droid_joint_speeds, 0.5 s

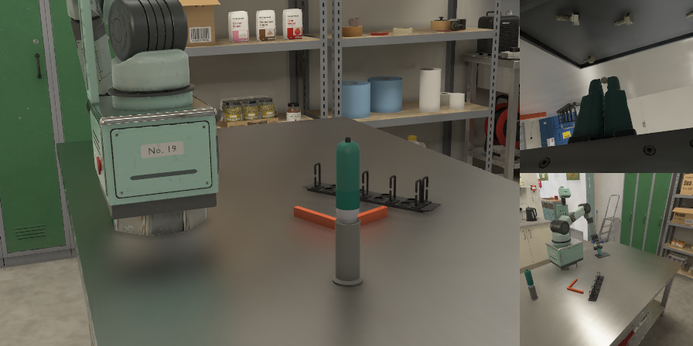R joints -105 67 -11 104 -44 50 165, 111 344 42, 72 -30 -63, 41 91 4, 6. Camera -203 -1332 449, 29 92 -26, 95 -31 -3

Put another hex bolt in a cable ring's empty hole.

[-0.05, -0.30, -0.68, 0.86, -0.10, -1.30, 0.09, 1.00]
